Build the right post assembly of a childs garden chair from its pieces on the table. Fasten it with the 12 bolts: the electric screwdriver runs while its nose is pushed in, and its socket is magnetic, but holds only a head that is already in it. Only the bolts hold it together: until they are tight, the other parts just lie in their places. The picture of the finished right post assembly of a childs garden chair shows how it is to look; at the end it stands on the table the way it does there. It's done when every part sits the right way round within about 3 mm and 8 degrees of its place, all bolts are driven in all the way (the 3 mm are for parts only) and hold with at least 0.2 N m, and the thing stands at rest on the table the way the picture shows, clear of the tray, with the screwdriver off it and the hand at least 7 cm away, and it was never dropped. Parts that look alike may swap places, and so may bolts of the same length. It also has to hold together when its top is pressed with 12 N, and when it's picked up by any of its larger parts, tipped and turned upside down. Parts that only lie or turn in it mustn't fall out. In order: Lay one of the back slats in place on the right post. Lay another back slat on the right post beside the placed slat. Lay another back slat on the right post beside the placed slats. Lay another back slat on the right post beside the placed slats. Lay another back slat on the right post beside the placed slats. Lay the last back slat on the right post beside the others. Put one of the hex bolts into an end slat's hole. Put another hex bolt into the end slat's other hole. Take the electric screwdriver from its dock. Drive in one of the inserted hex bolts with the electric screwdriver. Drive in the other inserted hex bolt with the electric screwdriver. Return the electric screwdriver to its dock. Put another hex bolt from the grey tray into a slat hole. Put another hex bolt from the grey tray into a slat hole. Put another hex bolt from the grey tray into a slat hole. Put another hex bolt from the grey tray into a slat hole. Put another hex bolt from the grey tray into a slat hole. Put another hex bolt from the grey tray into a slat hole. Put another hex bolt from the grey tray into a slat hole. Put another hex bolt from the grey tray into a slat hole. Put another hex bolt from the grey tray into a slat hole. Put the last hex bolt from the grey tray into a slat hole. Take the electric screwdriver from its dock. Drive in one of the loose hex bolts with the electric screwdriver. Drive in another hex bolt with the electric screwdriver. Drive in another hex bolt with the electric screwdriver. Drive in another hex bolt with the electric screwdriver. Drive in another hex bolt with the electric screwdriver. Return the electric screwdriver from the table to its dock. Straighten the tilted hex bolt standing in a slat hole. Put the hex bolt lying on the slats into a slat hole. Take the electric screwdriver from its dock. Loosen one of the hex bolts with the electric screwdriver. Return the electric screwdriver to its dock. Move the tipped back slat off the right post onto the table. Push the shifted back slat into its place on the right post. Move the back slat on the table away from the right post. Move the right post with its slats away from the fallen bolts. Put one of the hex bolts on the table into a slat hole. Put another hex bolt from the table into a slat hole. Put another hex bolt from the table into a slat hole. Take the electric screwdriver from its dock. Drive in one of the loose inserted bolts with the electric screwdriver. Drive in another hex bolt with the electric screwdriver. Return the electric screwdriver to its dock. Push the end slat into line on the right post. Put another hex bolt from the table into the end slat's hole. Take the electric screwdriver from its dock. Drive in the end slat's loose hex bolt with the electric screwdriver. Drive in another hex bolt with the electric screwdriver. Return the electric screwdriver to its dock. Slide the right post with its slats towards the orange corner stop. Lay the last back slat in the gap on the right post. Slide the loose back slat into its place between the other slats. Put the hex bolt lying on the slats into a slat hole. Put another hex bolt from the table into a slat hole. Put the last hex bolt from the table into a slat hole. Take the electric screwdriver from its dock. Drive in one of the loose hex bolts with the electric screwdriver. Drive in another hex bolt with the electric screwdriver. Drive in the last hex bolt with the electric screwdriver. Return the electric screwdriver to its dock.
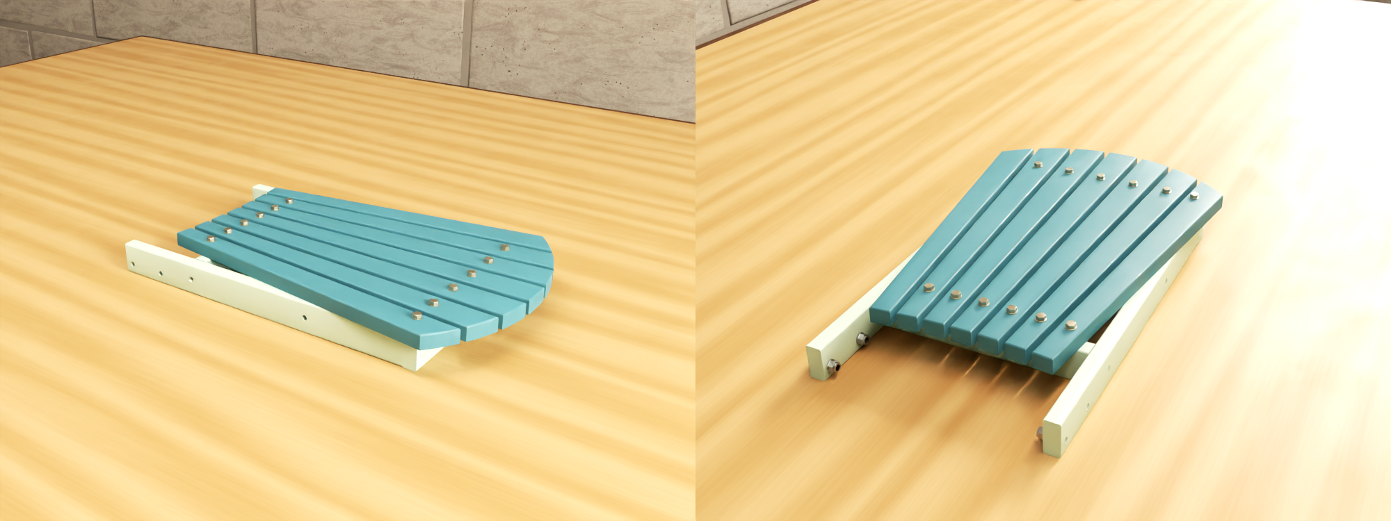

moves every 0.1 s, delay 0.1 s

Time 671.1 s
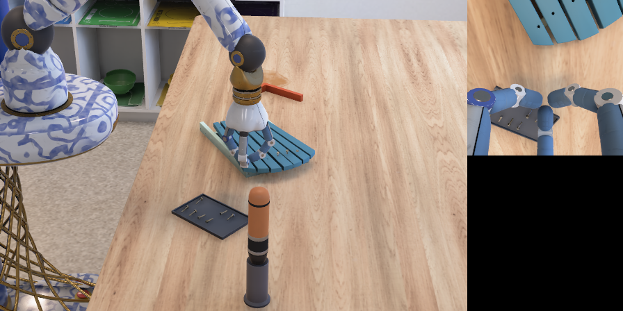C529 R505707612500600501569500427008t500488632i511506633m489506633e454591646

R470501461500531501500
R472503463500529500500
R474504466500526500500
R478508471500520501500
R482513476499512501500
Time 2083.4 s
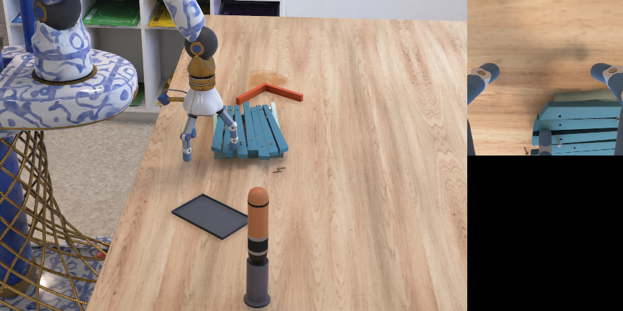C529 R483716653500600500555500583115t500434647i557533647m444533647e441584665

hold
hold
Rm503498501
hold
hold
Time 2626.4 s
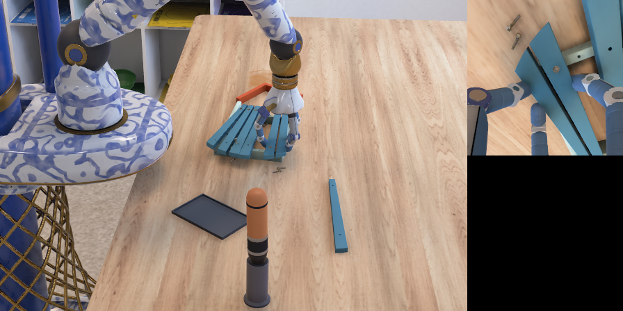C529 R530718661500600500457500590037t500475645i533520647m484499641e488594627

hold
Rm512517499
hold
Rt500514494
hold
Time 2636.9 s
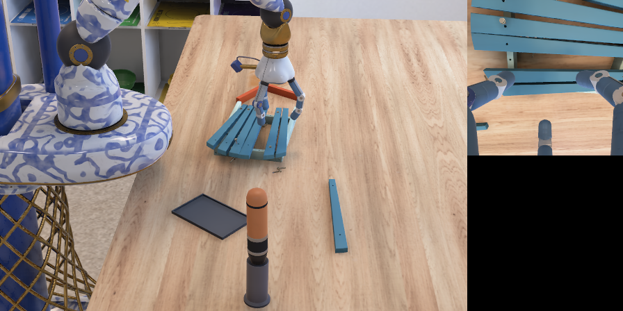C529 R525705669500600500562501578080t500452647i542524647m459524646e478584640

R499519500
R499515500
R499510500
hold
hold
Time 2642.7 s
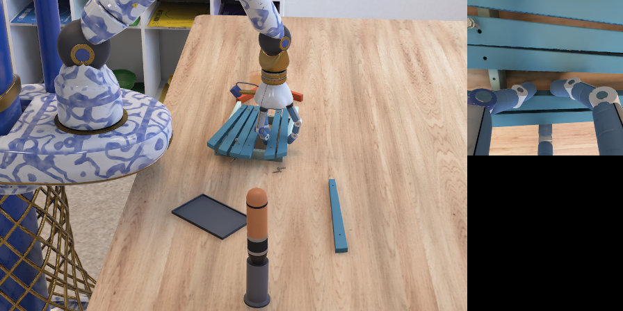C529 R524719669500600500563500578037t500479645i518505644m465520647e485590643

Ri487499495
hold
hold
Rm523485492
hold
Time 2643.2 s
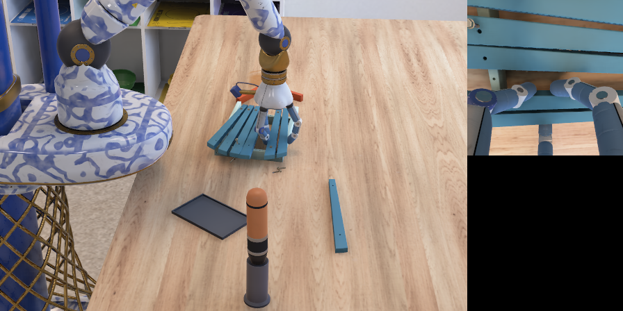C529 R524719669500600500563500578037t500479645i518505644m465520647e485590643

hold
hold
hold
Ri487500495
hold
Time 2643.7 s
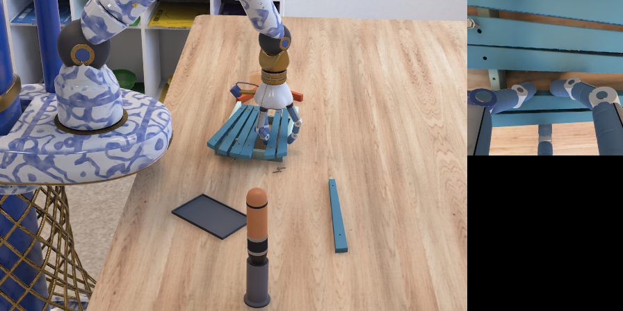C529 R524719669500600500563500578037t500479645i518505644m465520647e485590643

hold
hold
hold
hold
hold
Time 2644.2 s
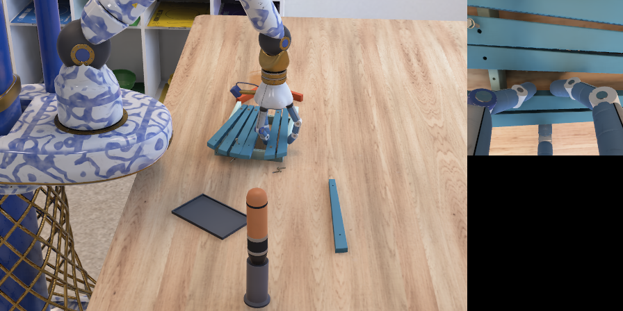C529 R524719669500600500563500578037t500479645i518505644m465520647e485590643

hold
hold
hold
hold
hold
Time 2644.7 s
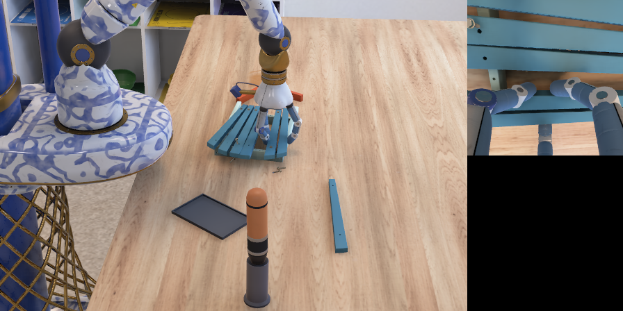C529 R524719669500600500563500578037t500479645i518505644m465520647e485590643

hold
hold
hold
hold
hold
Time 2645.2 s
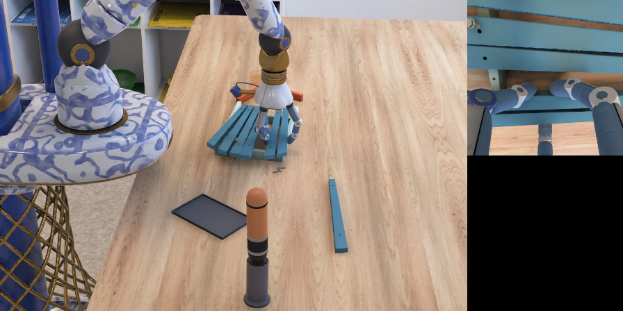C529 R524719669500600500563500578037t500479645i518505644m465520647e485590643

hold
hold
hold
hold
R500498500
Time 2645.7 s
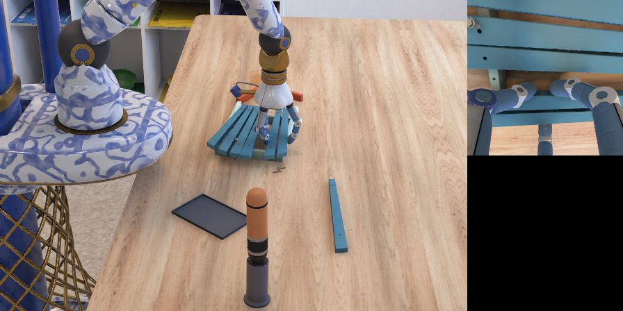C529 R524719669500600500563500578037t500479645i518505644m465520647e485590643

R500497500499500501500
R500495501498500501500i487501495
R500494501497500501500
R501493501497500501500
R501492502497500501500t500510495
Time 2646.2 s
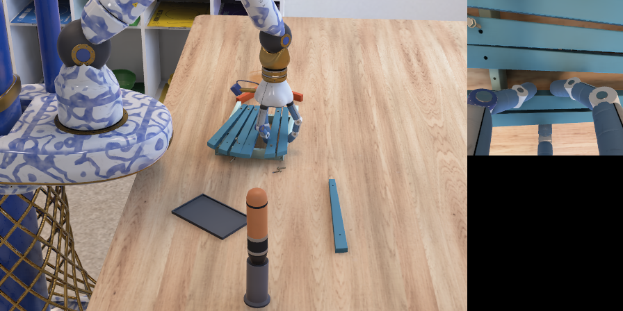C529 R524718670499600497563503578037t500480645i518505644m465520647e484590644

R500492502496500501500
R500492502496500501500m523484492
R500492502496500502500
R500492502496500502500
R500493502
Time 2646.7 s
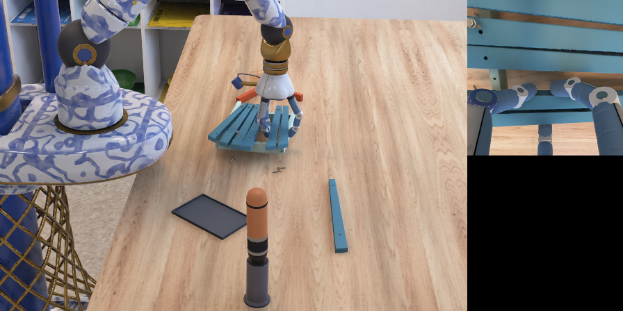C529 R525714670498599490563509577037t500480645i518505644m465520647e482589648

R500494502498500501500
R500495501498500501500
R500496501
Ri486501495
hold
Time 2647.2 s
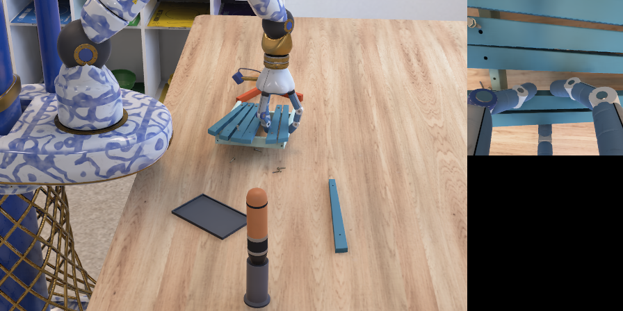C529 R525712671497599487563512577037t500480645i518505644m465520647e482589649

hold
hold
hold
hold
Rm524485492
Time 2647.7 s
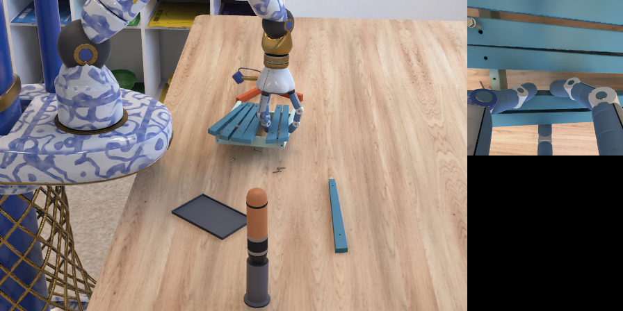C529 R525712671497599487563512577036t500480645i518505644m465520647e482589649

Ri486502495
hold
Rt500509496
hold
hold
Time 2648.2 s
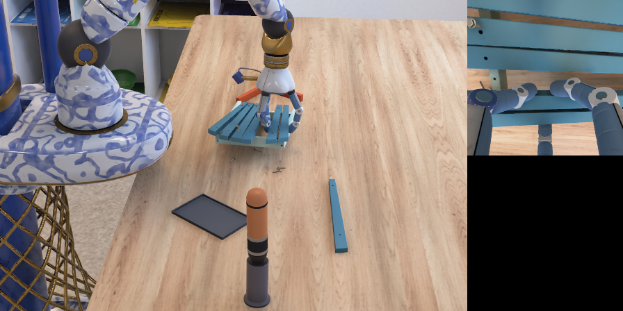C529 R525712671497599487563512577036t500480645i518505644m465520647e482589649

hold
hold
hold
R501498500
R504498500i486502494
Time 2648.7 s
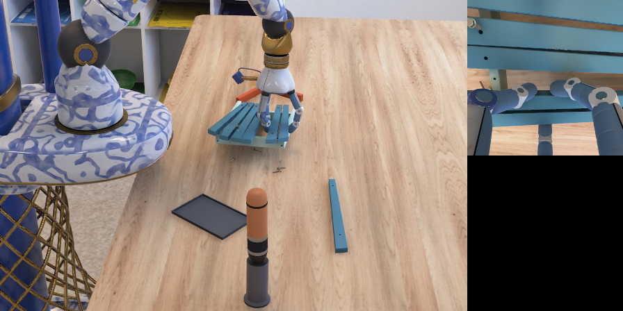C529 R525712671497599487563512577036t500480645i518505644m465520647e482589649

R506498500
R508498500
R511498500m523484491
R513499500
R515499500i485503494
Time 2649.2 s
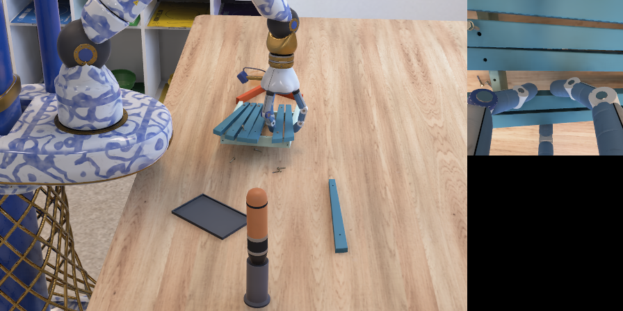C529 R529712671497599487562512577036t500481645i518505644m466521647e484591649

R516498500
R518498500500501500500t500508496m523483491
R520499501
R521499501
R521498501
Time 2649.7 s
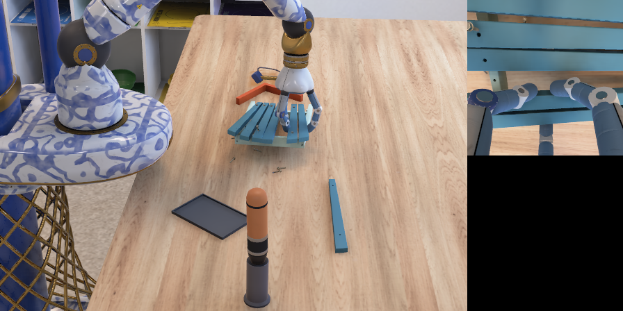C529 R538713672496599486563513577036t500481644i518505644m465522647e489597649

R522498501t500507497
R523499501i485504494m522482491
R523499501
R522498500
R522497500
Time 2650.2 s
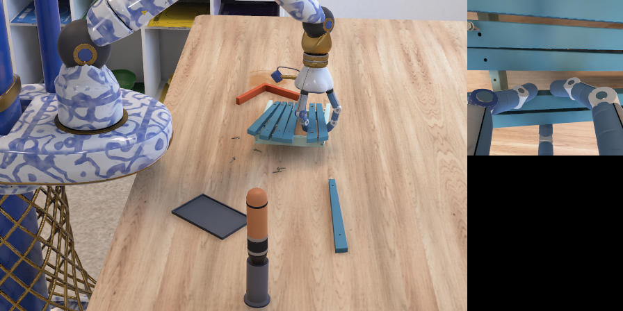C529 R549713673496599486563513577036t500481645i518505644m465521647e493603650

R521498501m523483491
R520498501
R519498501i485505494
R518498501
R516499501
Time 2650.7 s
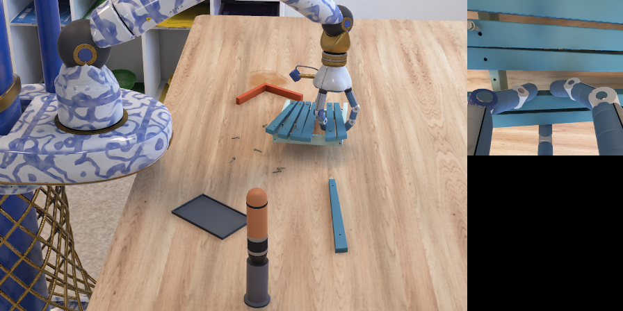C529 R561712674496599486563513577036t500481645i518505644m465521647e498613651

R513499501
R511498500
R509498500
R507498500i485505495
R504498501
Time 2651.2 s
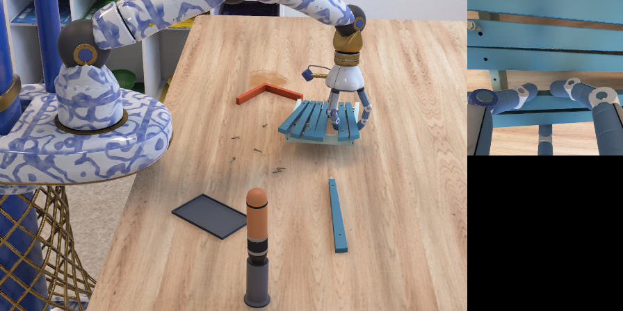C529 R566712675497599486563513577036t500481645i518505644m465521647e500618652

R502498501
Rt500506497
hold
hold
hold
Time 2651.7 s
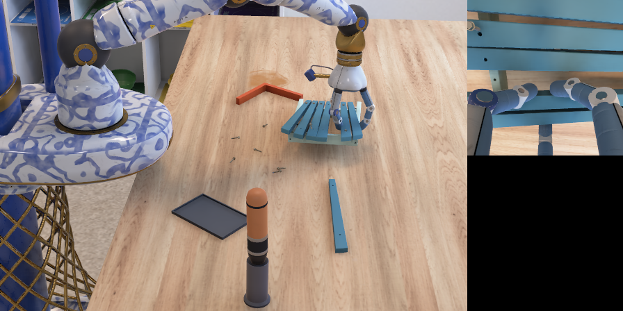C529 R568712675497599486563513577036t500481645i518505644m465521647e500620652

hold
hold
Ri485506494
hold
hold
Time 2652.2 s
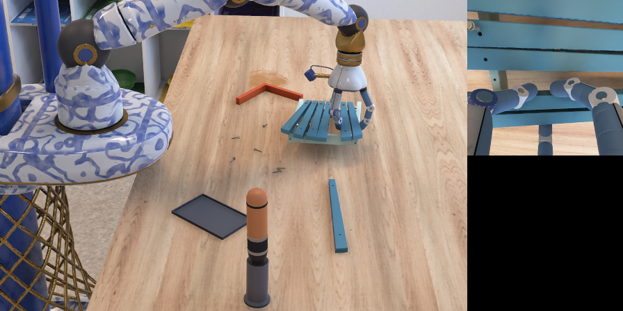C529 R568712675497599486563513577036t500481645i518505644m465521647e500620652

Ri485506495
hold
R500498499
R500499499
R499500499501500500500
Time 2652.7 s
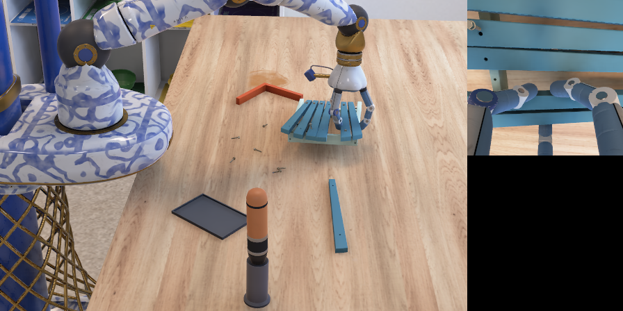C529 R568712675497599486563512577036t500481644i518505644m465521647e500620652

R499501499502500500500
R499502498503501500500m524484491
R500503498503501500500
R499503498503500499500t499505498
R499503498503500499500t499505498
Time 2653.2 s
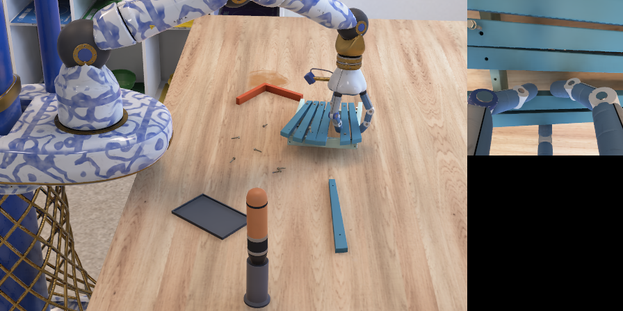C529 R568714674497599490563510577036t500481644i518505644m465521647e501619651

R499503498503501499500t499505498
R500503498503501500500
R500503498503500500500
R500503499503500500500i485506495
R499502499t499505498
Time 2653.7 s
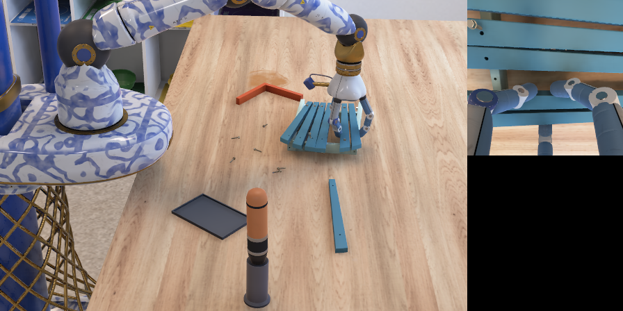C529 R568717674499600495563505578036t500481645i518505644m465521647e501618648

R499501499502500500500t499505498
R499501500t499505498
R500501500502501500500t499505498
R500501500t499505498
R500500499501500499500t499505498m525485491
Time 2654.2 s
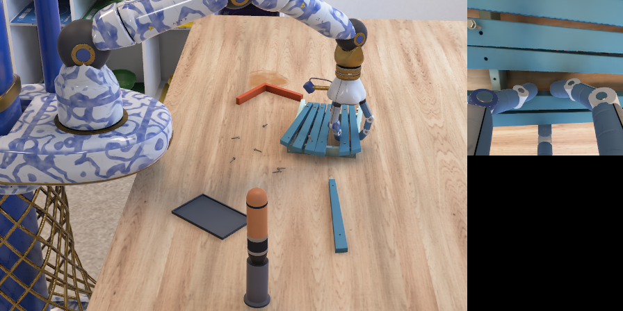C529 R568719673499600499563502578036t500481645i517505644m464520647e501619646

R499499499501500499500t499505498
Rt499505498
R500499500t499504498
Rt499504498
R500499500t499504498
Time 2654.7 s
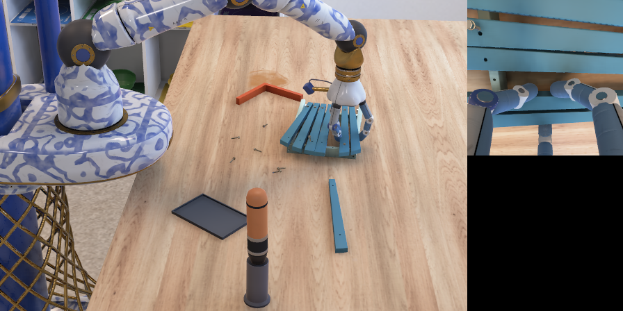C529 R567719673499600499563501578036t500482644i517506644m464521647e501618645

Rt499504498
Rt499504499
Rt499504499
Rt499504499
Rt499504498i486506495m525485491
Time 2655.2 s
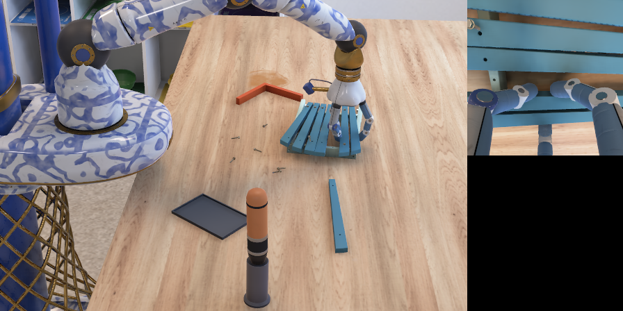C529 R567719673499600499563501578036t500481645i517506644m464521647e501618645

Rt499504498
Rt499504498
Rt499504498
Rt499504498
Rt499504498
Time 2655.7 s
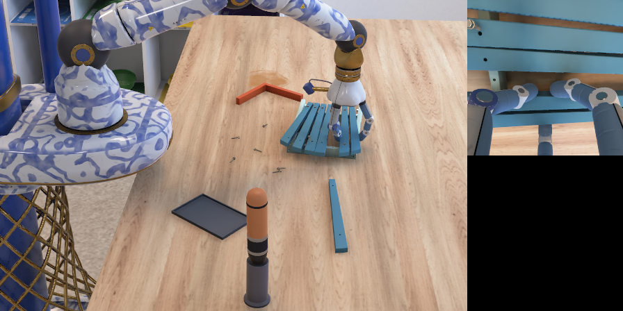C529 R567719673499600499563501578036t500481644i517506644m464521647e501618645

Rt499504499i486505495
Rt499504499m526486491
Rt499504498
Rt499504498
Rt499504498
